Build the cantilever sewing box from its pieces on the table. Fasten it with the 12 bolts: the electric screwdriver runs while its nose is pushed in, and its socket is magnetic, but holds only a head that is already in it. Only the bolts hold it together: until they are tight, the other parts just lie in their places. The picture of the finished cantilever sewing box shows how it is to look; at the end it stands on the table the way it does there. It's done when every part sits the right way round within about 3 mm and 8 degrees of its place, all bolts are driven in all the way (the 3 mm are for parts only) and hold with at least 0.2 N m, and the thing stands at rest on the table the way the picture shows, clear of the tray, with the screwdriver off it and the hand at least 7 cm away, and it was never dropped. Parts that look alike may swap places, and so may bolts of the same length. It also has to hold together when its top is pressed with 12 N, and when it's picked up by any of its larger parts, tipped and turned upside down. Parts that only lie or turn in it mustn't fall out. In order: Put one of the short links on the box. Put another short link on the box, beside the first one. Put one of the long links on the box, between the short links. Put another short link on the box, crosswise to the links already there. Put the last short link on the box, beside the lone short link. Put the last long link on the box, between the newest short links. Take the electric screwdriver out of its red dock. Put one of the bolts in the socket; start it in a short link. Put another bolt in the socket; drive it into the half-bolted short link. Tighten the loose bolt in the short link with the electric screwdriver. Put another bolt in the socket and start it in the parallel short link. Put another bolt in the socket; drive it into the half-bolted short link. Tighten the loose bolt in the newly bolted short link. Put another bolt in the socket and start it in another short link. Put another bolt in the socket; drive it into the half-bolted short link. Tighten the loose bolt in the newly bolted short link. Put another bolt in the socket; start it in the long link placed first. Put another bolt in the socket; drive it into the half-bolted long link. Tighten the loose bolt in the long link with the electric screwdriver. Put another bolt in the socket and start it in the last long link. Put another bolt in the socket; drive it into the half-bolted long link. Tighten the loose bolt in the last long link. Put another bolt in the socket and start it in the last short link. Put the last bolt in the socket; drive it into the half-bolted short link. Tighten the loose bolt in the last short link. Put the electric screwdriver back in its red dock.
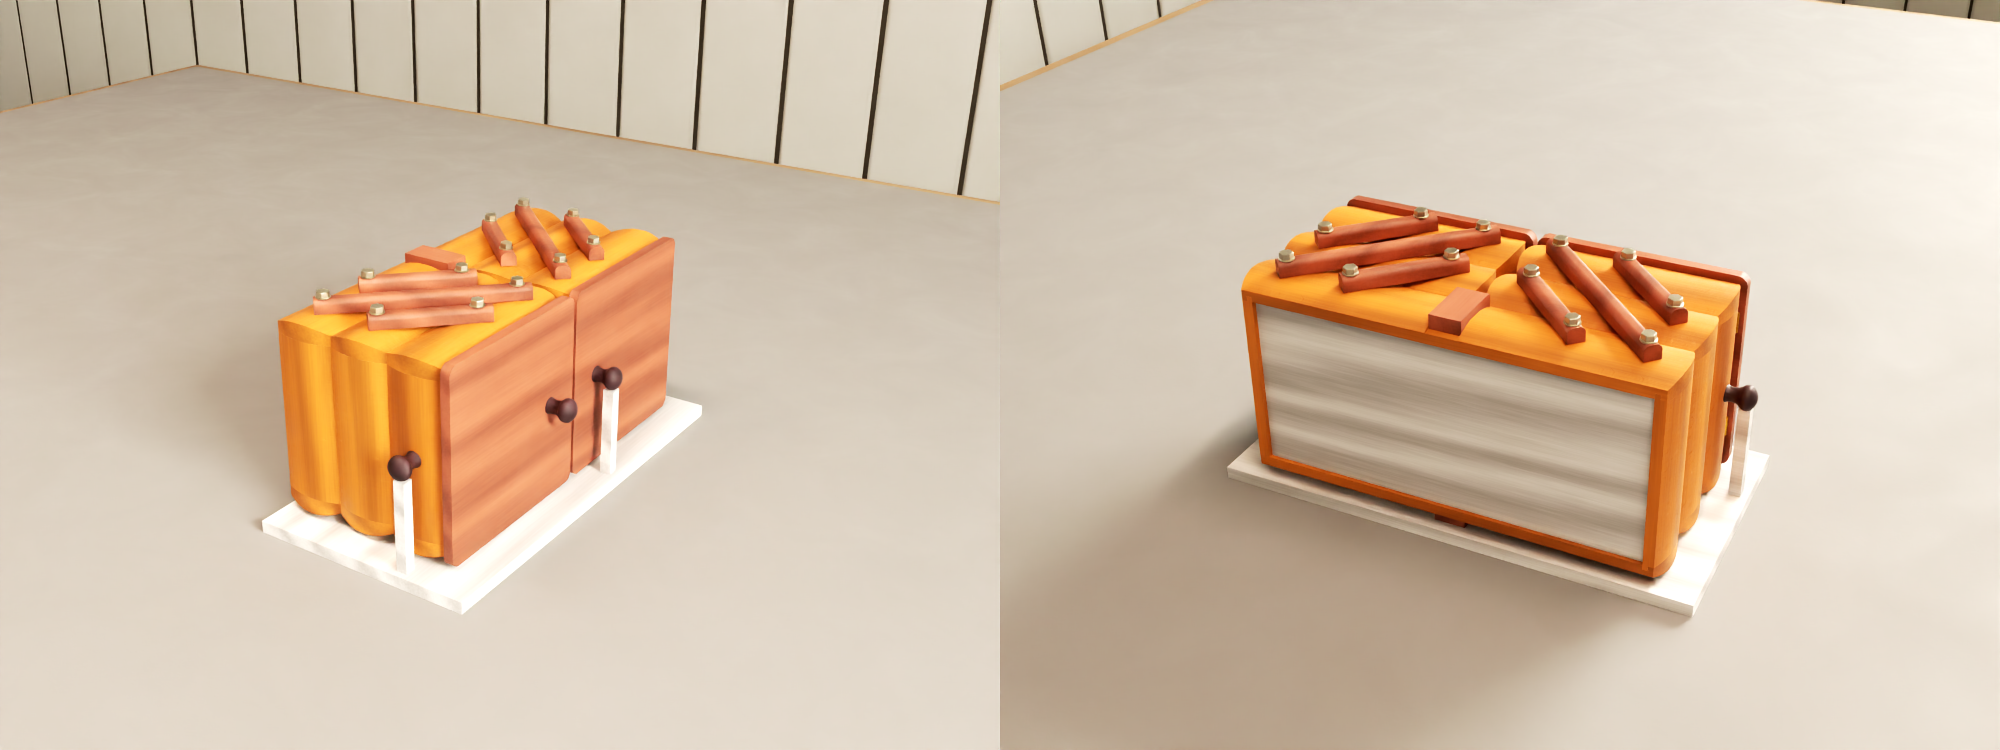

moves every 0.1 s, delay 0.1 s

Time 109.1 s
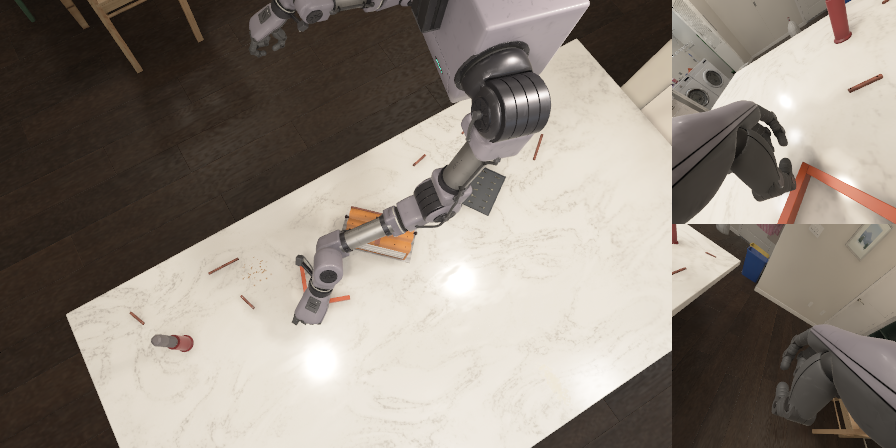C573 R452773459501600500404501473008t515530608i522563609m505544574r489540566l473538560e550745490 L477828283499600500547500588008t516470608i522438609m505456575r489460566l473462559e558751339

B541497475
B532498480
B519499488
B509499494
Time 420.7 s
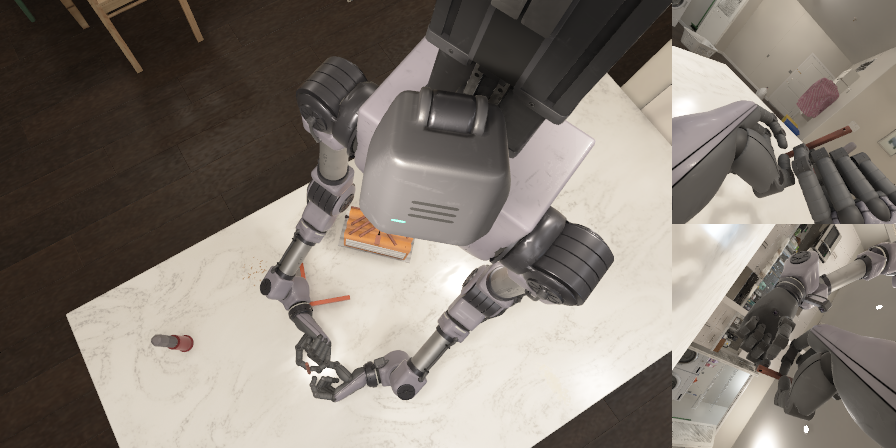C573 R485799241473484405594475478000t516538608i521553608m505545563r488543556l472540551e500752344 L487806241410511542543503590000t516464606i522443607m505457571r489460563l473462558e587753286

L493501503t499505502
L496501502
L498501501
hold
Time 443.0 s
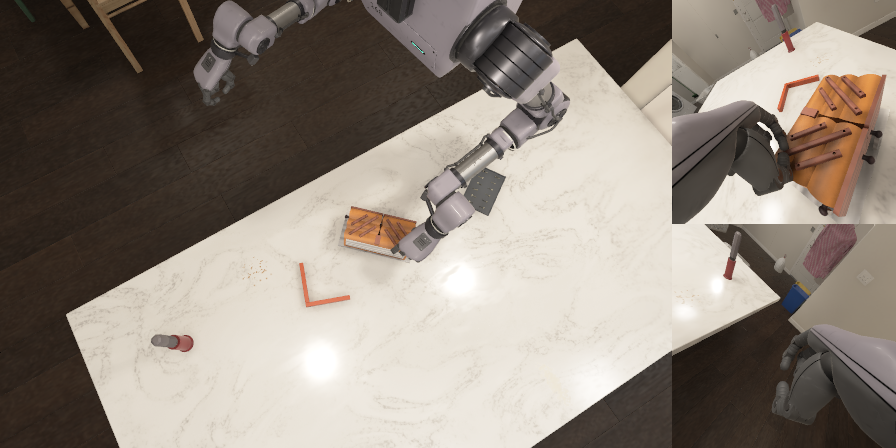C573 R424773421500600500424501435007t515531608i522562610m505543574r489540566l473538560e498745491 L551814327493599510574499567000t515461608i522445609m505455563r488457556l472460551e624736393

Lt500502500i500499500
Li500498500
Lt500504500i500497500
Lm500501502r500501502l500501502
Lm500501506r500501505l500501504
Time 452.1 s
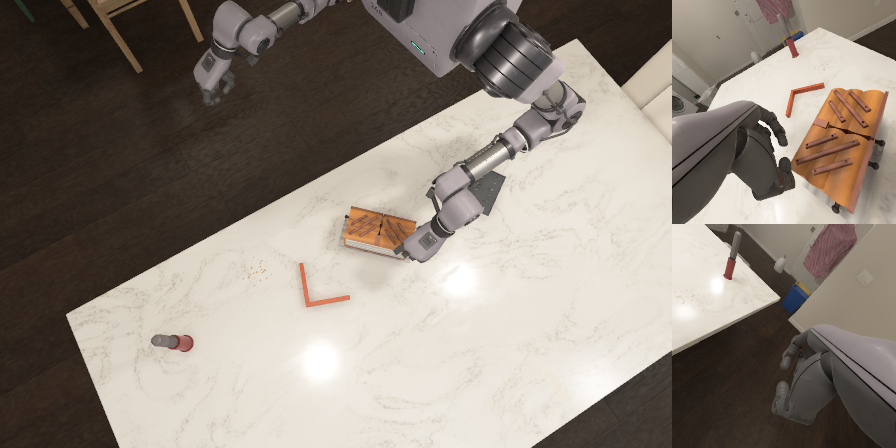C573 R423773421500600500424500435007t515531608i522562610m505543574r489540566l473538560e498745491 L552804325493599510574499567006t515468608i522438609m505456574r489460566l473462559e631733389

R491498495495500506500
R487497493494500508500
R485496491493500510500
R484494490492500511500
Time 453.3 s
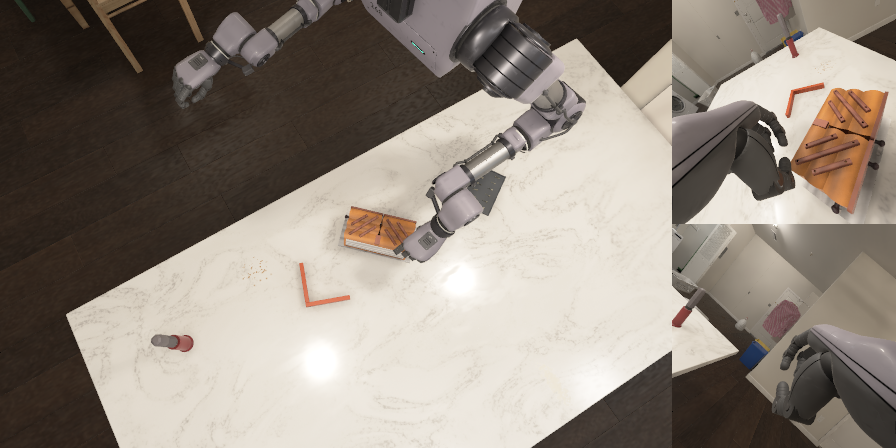C573 R405760407450578462449438441007t515531608i522562610m505543574r489540566l473538560e503745492 L552804325493599510574499567006t515468608i522438609m505456574r489460566l473462559e631733389

R502475487492489527500
R504471485496487532500
R507470480502484538500
R512474475508481541500
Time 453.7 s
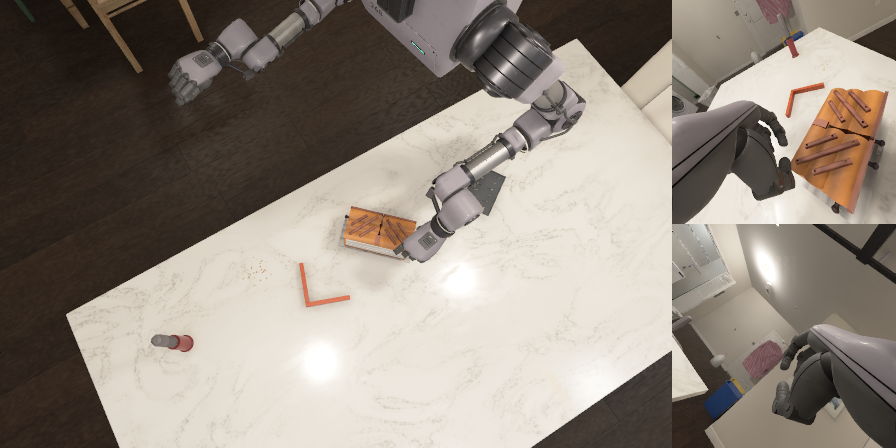C573 R405748401431549447489420441007t515531608i522562610m505543574r489540566l473538560e502745491 L552804325493599510574499567006t515468608i522438609m505456574r489460566l473462559e631733389

R518482472512478543500
R524493472514476541500
R527506475516474538500
R528517479518474534500
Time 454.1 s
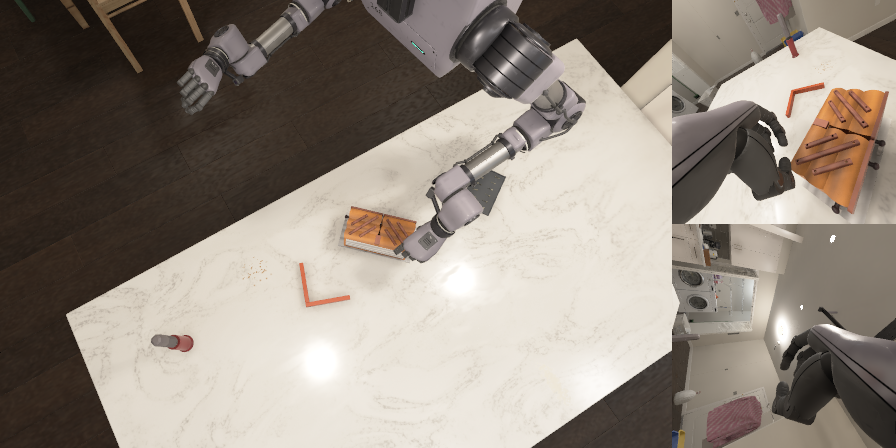C573 R413740389431517430551443435007t515531608i522562610m505543574r489540566l473538560e493745488 L552804325493599510574499567006t515468608i522438609m505456574r489460566l473462559e631733389

R527525485518474529500
R524530492518476523500
R521534498518477519500
R516532502516480515500
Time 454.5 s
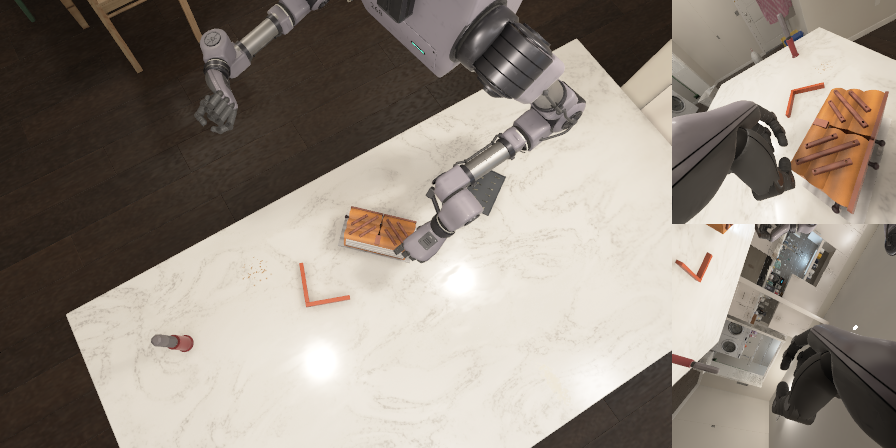C573 R425751383452514413586486450007t515531608i522562610m505543574r489540566l473538560e485744487 L552803325493599510574499567006t515468608i522438609m505456574r489460566l473462559e631733389

R512530505514482512500
R508525507512486508500
R506520507510489506500
R504513505507493504500
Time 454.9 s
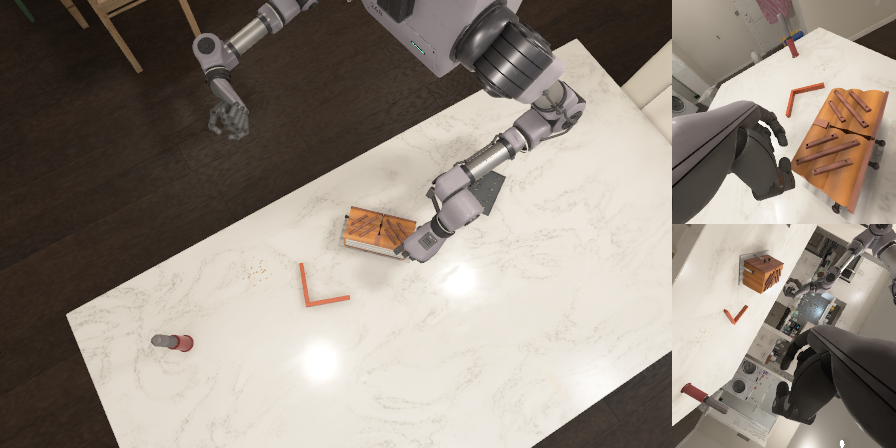C573 R431762384469523408595506469007t515531608i522562610m505543574r489540566l473538560e481744486 L552803325493599510574499567006t515468608i522438609m505456574r489460566l473462559e631733389

R502507502504496502500
hold
R500500500
hold
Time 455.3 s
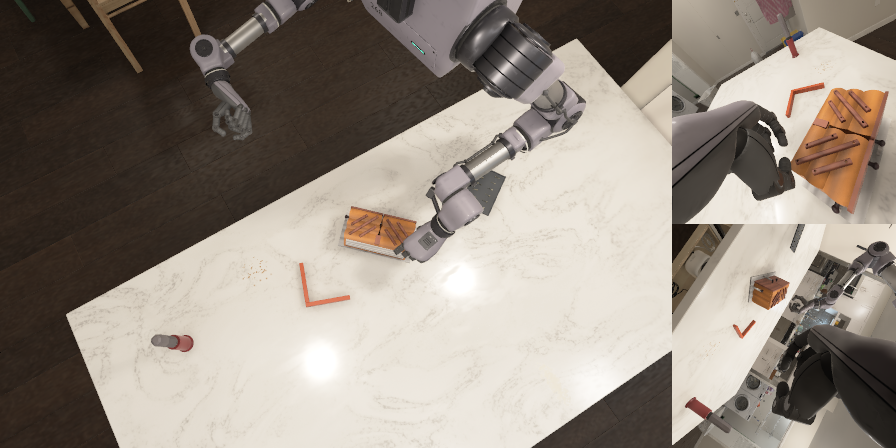C573 R432766385474528408597512477007t515531608i522562610m505543574r489540566l473538560e479743485 L552804325493599510574499567006t515468608i522438609m505456574r489460566l473462559e631733389

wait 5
Ri500501501
Rt515503504i501511506m500500508r500500502
Rt535523500i504541509m500513535r500500519l500499508
Rt545541488i506563498m500559550r498529549l499509530
Rt533555472i506561484m500602523r494581544l491547543
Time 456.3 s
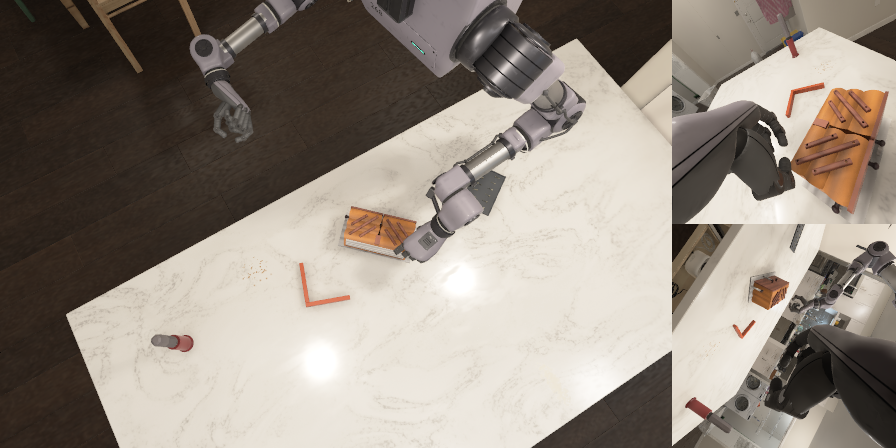C573 R432766385474528408597512477010t532536612i524578618m505544587r489539571l473537562e479743485 L552804325493599510574499567006t515468608i522438609m505456574r489460566l473462559e631733389

Rt504554466m500589495r491600511l483581518
Rt490535476r493571485
Rt490515489i501508492
Rt494504498m500508493r499509491l498509493
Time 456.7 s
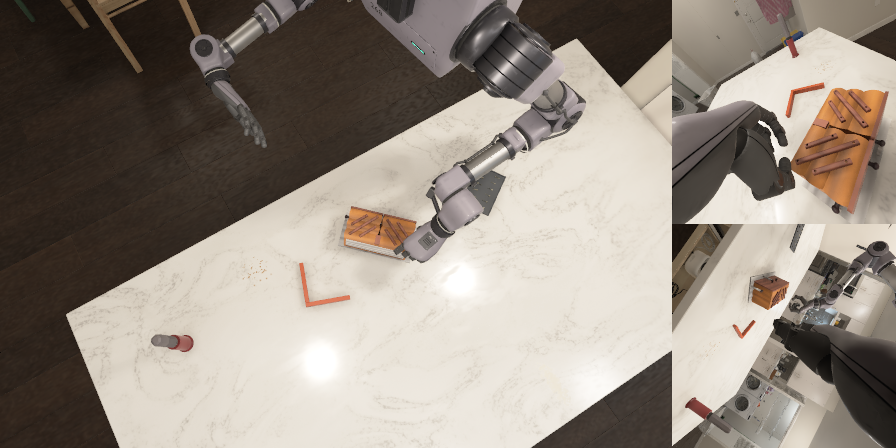C573 R432766385474528408597512477026t559601576i530639602m505646609r481638604l457614593e479743485 L552804325493599510574499567006t515468608i522438609m505456574r489460566l473462559e631733389

Rt498502499l499506494
Rm500504496r500504496
Rm500501498
Rt501500500m500500499
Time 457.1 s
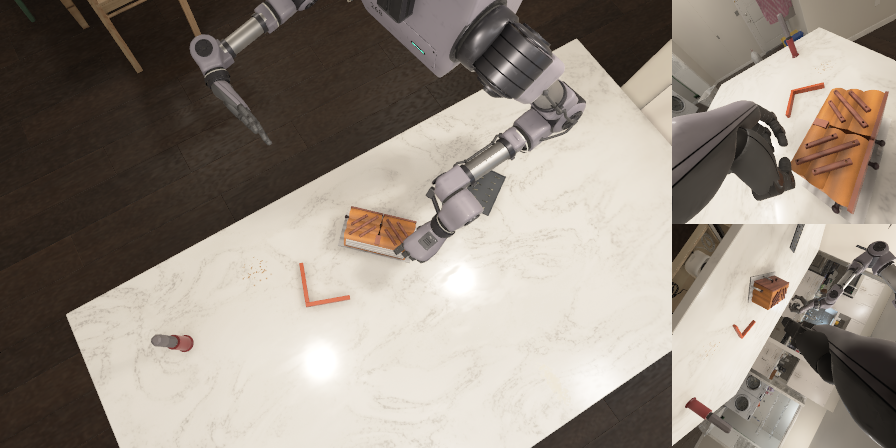C573 R432766385474528408597512477030t556603575i530643597m505653603r480644598l456621586e479743485 L552804325493599510574499567006t515468608i522438609m505456574r489460566l473462559e631733389

Rt501500500
Rt499500500
hold
hold
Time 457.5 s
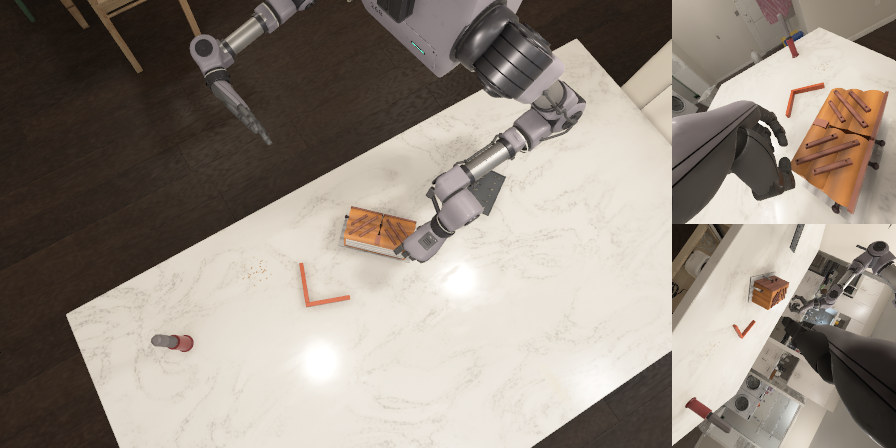C573 R432766385474528408597512477029t556604575i530643597m505653602r480645597l456622585e479743485 L552804325493599510574499567006t515468608i522438609m505456574r489460566l473462559e631733389

hold
hold
R499502502
R498506506500501500500
R495512512500503500500
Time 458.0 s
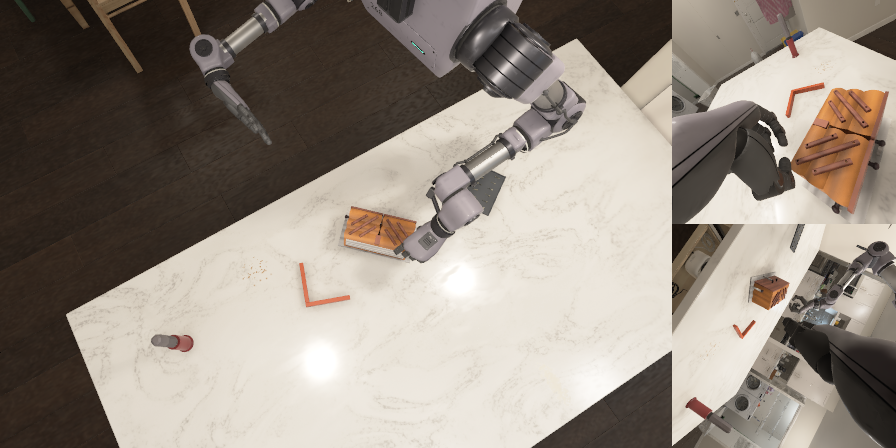C573 R432767386474528408596511476030t555604575i530643597m505653602r480645597l456622585e479743486 L552803325493599510574499567006t515468608i522438609m505456574r489460566l473462559e631733389

R492518518500504500500
R490524523500506500500
R488529526500507500500
R488531526500507500500 L500500500
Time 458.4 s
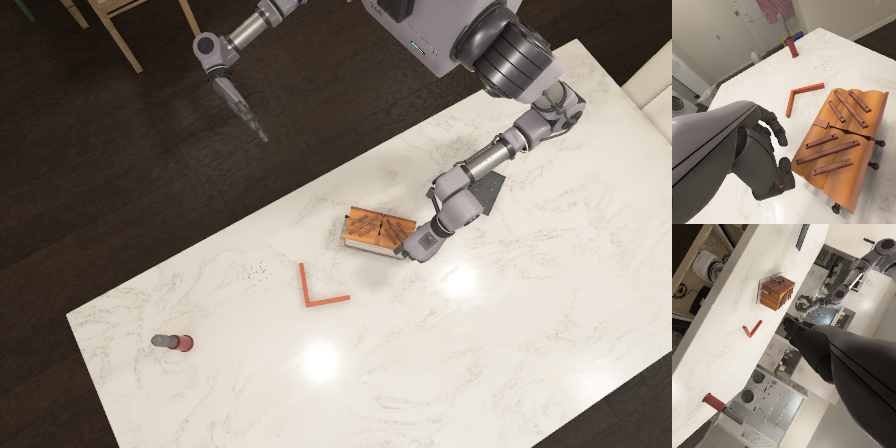C573 R428777395467528410594511469030t555604575i530643597m505653602r480645597l456622585e481742491 L552804325493599510574499567006t515468608i522438609m505456574r489460566l473462559e631733389

R487532527501507500500
R487532529501507501500
R488531529501507501500
R489530528500507500500
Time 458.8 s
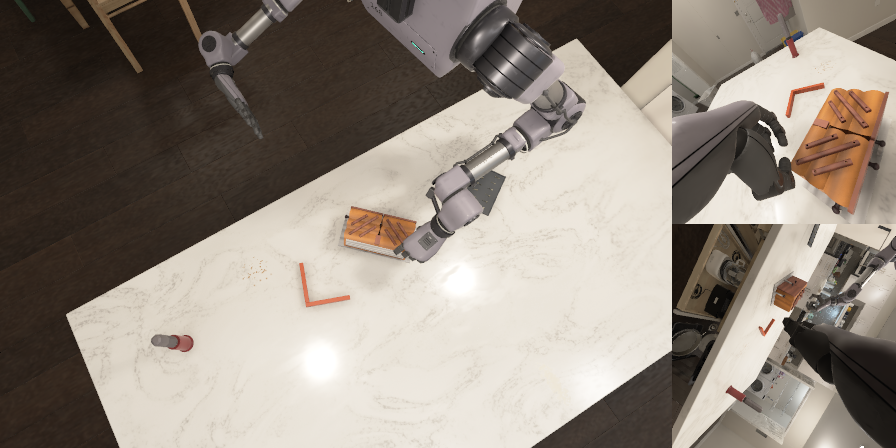C573 R423788406460529413591512461030t555604575i530643597m505653602r480645597l456622585e482741493 L552803325493599510574499567006t515468608i522438609m505456574r489460566l473462559e631733389

R490528525500507500500
R492524519500505500500
R494517513501504500500
R496509507
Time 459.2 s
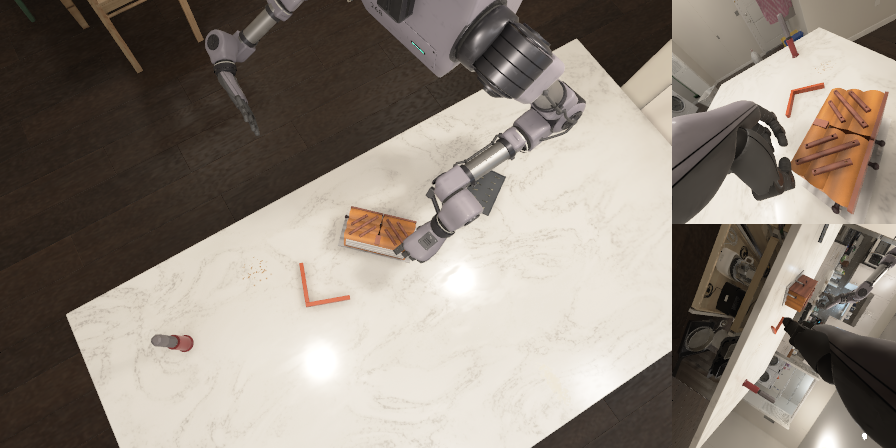C573 R419799416453528416588512454030t555604575i530643597m505653602r480645597l456622585e482741492 L552804325493599510574499567006t515468608i522438609m505456574r489460566l473462559e631733389

hold
hold
hold
hold
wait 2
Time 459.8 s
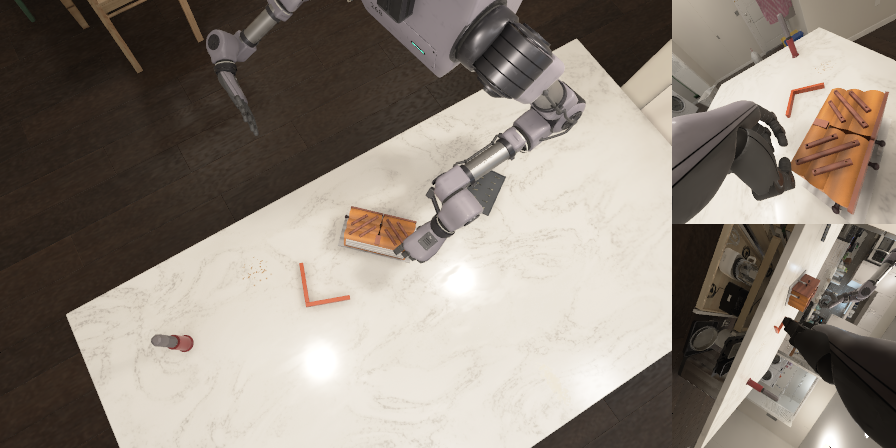C573 R418800417452529417588512453030t555604575i530643597m505653602r480645597l456622585e482742492 L552803325493599510574499567006t515468608i522438609m505456574r489460566l473462559e631733389

hold
B501500501
B504498506
B510494516
B518490528
B526486539
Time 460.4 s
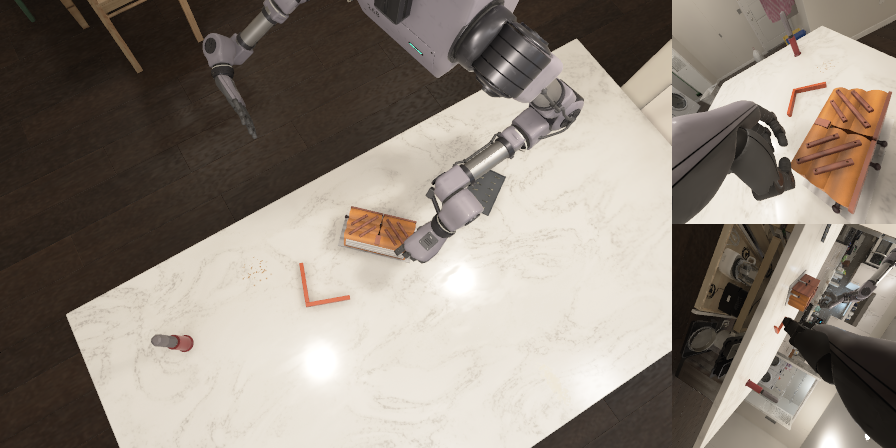C573 R414801411455529415589512457030t555604575i530643597m505653602r480645597l456622585e475742488 L552804324493599510571498570006t515468608i522438609m505456574r489460566l473462559e628733392

B533483548
B539480557
B544478565
B549475572
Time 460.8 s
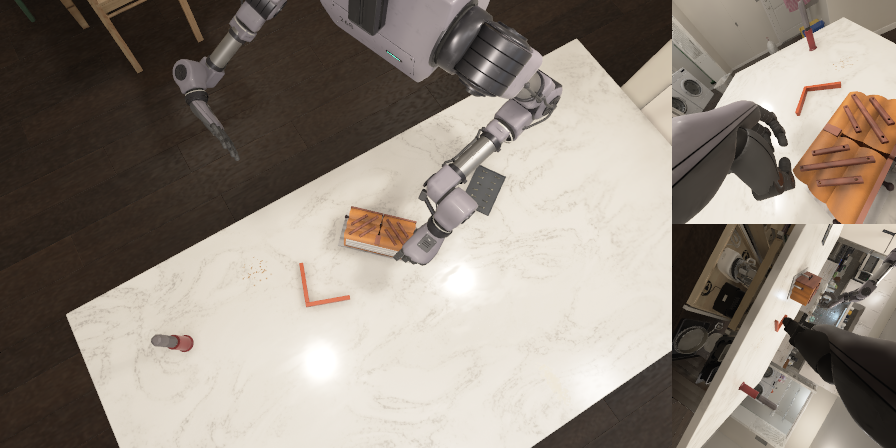C573 R401801384469529409595512472030t555604575i530643597m505653602r480645597l456622585e448742470 L551804321491599508559499581006t515468608i522438609m505456574r489460566l473462559e614733400

B553474577
B555473580
R500500499 B555474581
B556473582
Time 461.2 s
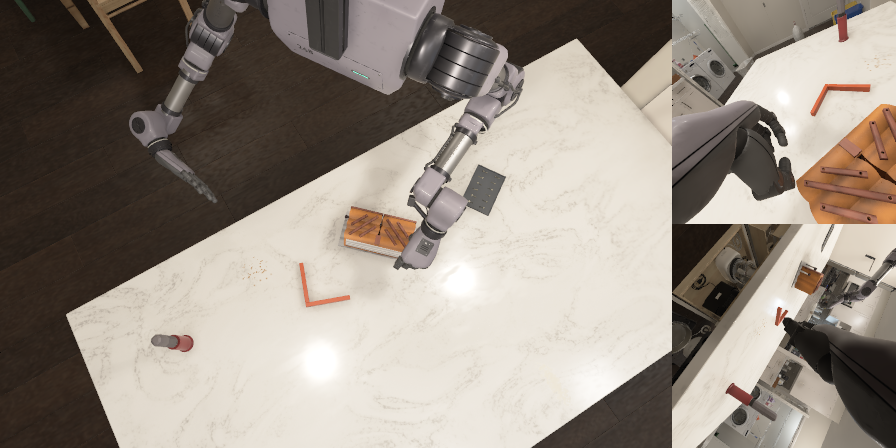C573 R388800344491529405599512494030t555604575i530643597m505653602r480645597l456622585e416742439 L549803316489599506539499592006t515468608i522438609m505456574r489460566l473462559e593733408

B556473582
B555474580
B551475575
B546477567
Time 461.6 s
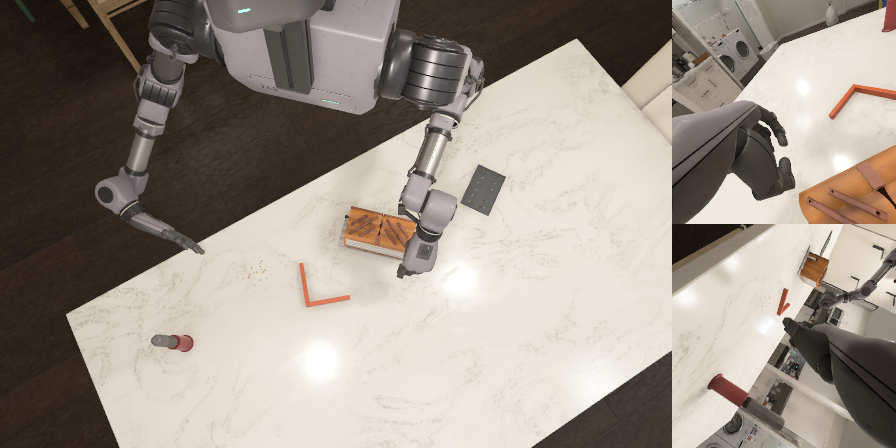C573 R386800301513529405598512517030t555604575i530643597m505653602r480645597l456622585e391742400 L548803311488599503517499599006t515468608i522438609m505456574r489460566l473462559e571733410

B541479561
B536482554
B530485545
B523488534
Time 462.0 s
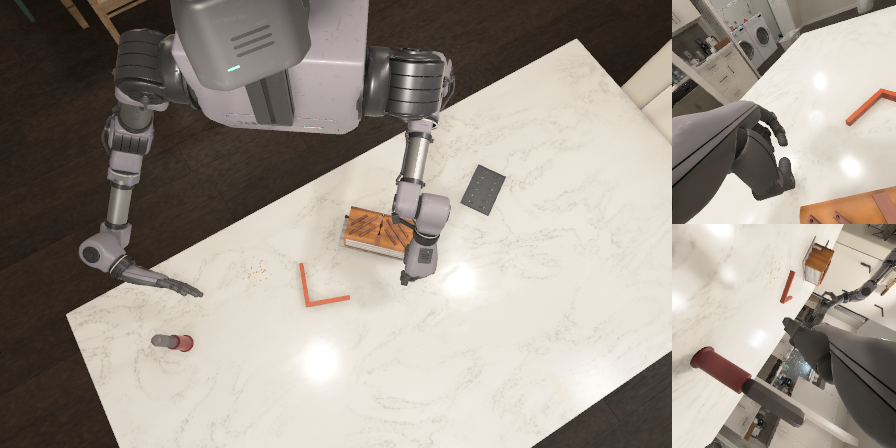C573 R390800272528529408594512532030t555604575i530643597m505653602r480645597l456622585e379742370 L549803308488599501501499600006t515468608i522438609m505456574r489460566l473462559e556733409

B514492522
B506496510
hold
hold
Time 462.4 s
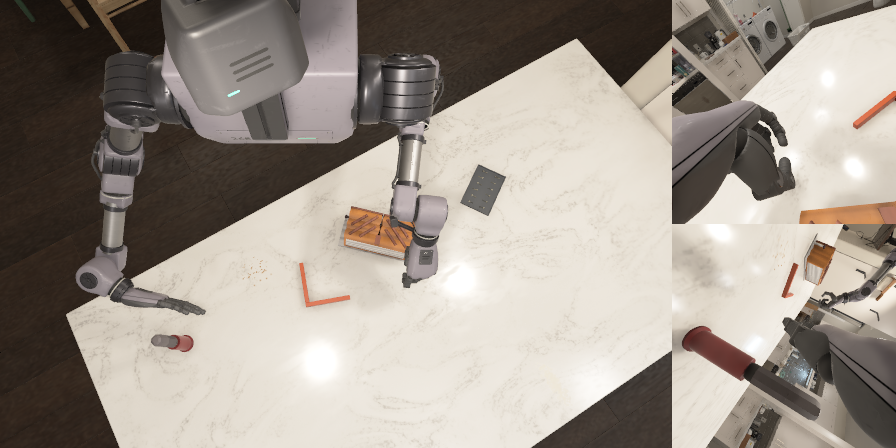C573 R392800265532529410592512536030t555604575i530643597m505653602r480645597l456622585e377742362 L550803307488599501497499600006t515468608i522438609m505456574r489460566l473462559e551733409

hold
hold
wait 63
R500500499
R500500495
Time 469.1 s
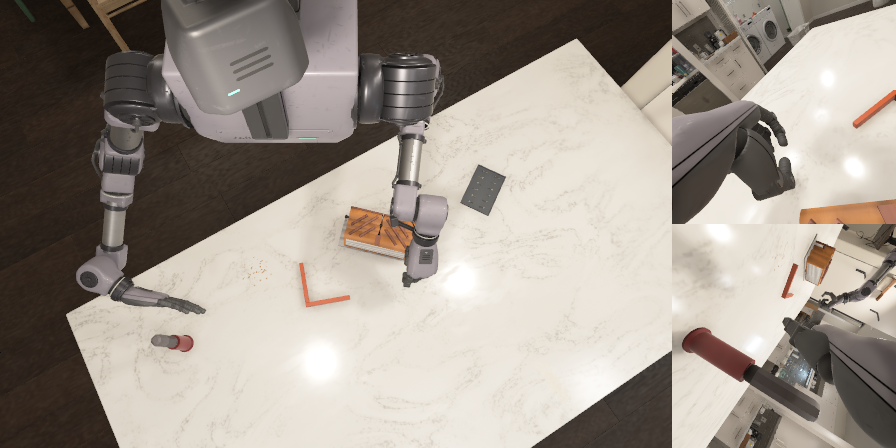C573 R392801265531529410593512536030t555604575i530643597m505653602r480645597l456622585e377742363 L550804307488599501497499600006t515468608i522438609m505456574r489460566l473462559e551733409

R499501489
R498502482
R498503478
R498504477
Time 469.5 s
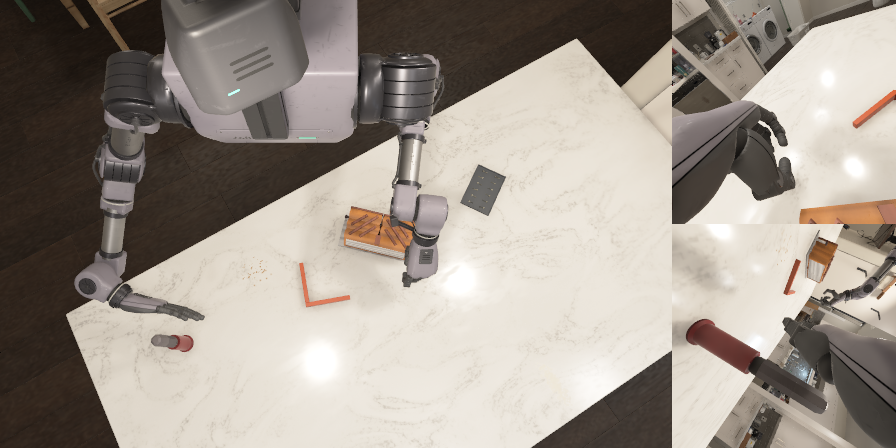C573 R392801260532529410592512536030t555604575i530643597m505653602r480645597l456622585e378742358 L550804307488599501497499600006t515468608i522438609m505456574r489460566l473462559e551733409

R498504478
R498503482500499500500
R498502485
R499501488
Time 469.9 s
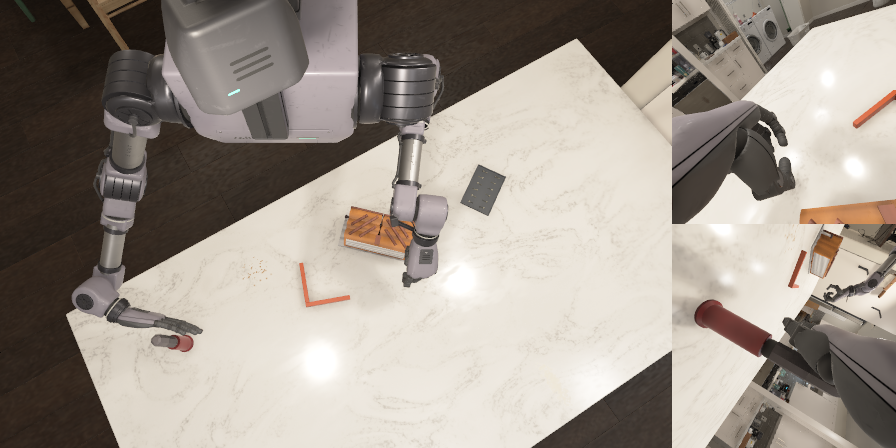C573 R391802252532529410592512537030t555604575i530643597m505653602r480645597l456622585e380743347 L550803307488599501497499600006t515468608i522438609m505456574r489460566l473462559e551733409

R499500491
R500500494
hold
R500500499
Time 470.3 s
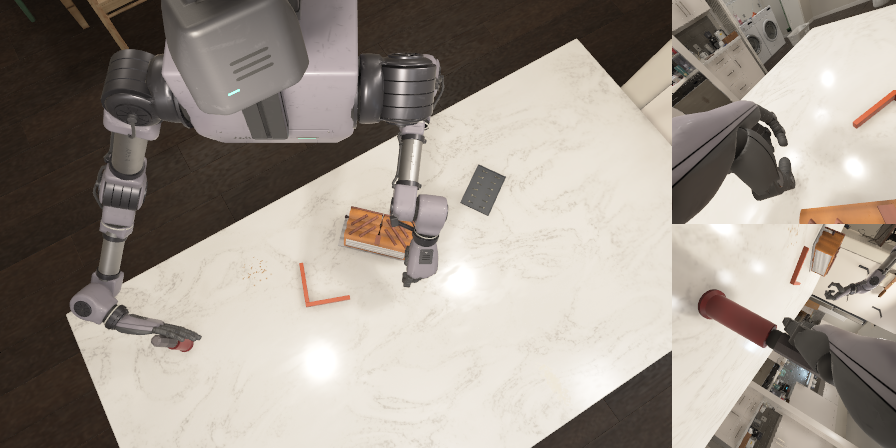C573 R391803248533529410592512537030t555604575i530643597m505653602r480645597l456622585e381742342 L550804307488599501497499600006t515468608i522438609m505456574r489460566l473462559e551733409

hold
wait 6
Rt501500500i499495505m500499501
Rt503498501i497477515m500486511r501494506l500498502
Rt506496502i495455514m500461518r503473516l503487510
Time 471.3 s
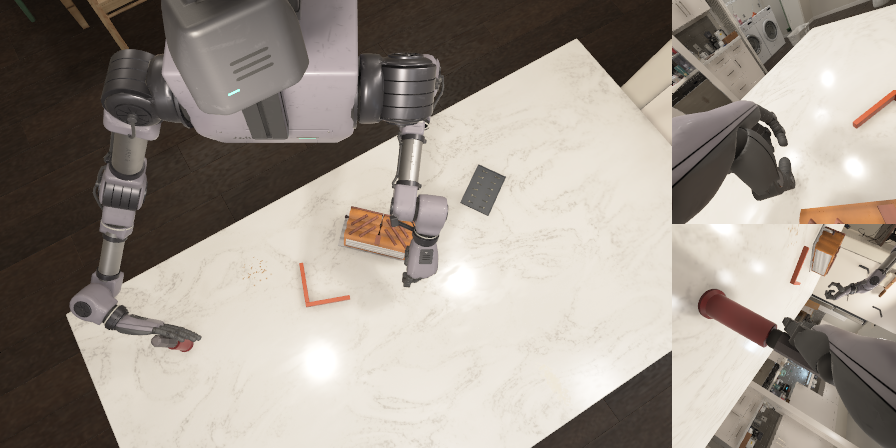C573 R391803248532529410592512537029t556604575i530642598m505653602r480645597l456622585e381742342 L550803307488599501497499600006t515468608i522438609m505456574r489460566l473462559e551733409

Rt504495504i495452504m500444510r505450514l507468513
Rt505495504i497464495m500454499r505448502l509459505
Rt504495503m500473494r503463492l508464496
Rt502498501i499492497l504479494
